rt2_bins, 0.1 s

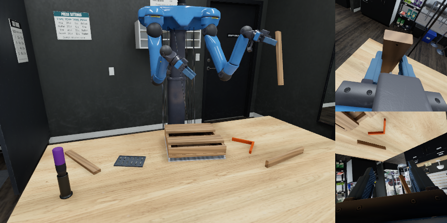R 468 -11 1163, 29 70 -65, -92 40 2, 70. L 566 452 1350, 86 39 -34, 45 -89 11, 37. Base. Camera 1665 -344 1317, -94 14 -30, 15 99 -1

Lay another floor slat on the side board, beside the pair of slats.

0 128 128 128 128 128 128 65 128 128 128 128 128 128 254 128 127 128
